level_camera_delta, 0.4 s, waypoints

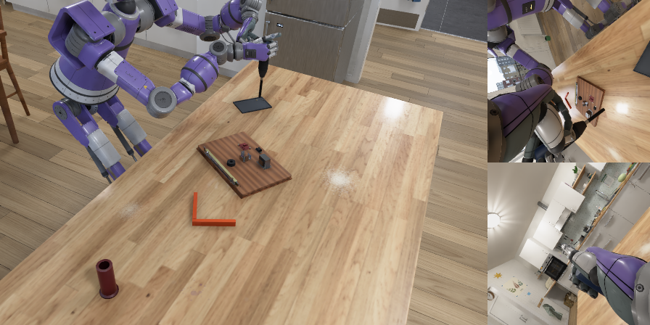R 167 606 1518, 71 -8 70, 70 -5 -71, 0, tips 66 95 80, 21 38 78, 5 35 75, -11 33 73. L 98 674 1537, 59 50 -64, 81 -31 50, 0, tips 18 -39 106, 20 -52 108, 7 -45 63, -10 -43 56. Base. Camera 1717, 5 62 79, 100 -8 0

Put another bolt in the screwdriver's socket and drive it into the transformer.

R507500520499498500500t499500500i501502494m501503494r500501495 L473468504501525476500t501496498i500504497m500500500r500500500 B500500500
